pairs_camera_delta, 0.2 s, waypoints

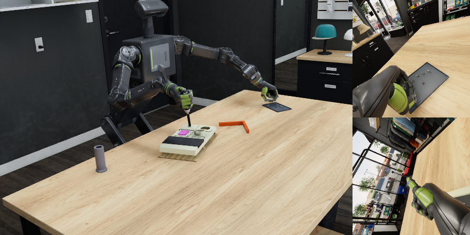R 94 -99 1710, 95 -2 -30, -22 64 -74, 0, tips 66 95 80, 22 34 71, 5 29 65, -11 29 65, -28 40 72. L 548 -85 2350, 13 99 5, -98 14 -10, 0, tips 18 -39 106, 19 -51 108, 7 -44 68, -10 -42 60, -22 -40 54. Base. Camera 731, -6 -94 -32

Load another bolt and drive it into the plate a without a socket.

R: position x=+22 y=-28 z=+9 rotation rx=+2.6 ry=-1.8 rz=-3.0 thumb thumb_x=-2 thumb_y=+0 thumb_z=+0 index index_x=+0 index_y=+3 index_z=-5 middle middle_x=+0 middle_y=+4 middle_z=-7 ring ring_x=+0 ring_y=+3 ring_z=-4 little little_x=+0 little_y=+0 little_z=-1 | L: position x=-26 y=+5 z=-24 rotation rx=-3.2 ry=+1.5 rz=+0.9 thumb thumb_x=+0 thumb_y=-1 thumb_z=-1 index index_x=+0 index_y=+2 index_z=-1 middle middle_x=+0 middle_y=+0 middle_z=+0 ring ring_x=+0 ring_y=+0 ring_z=+0 little little_x=+0 little_y=+0 little_z=+0 | base forward=+0 left=+0 turn_left=+0.0
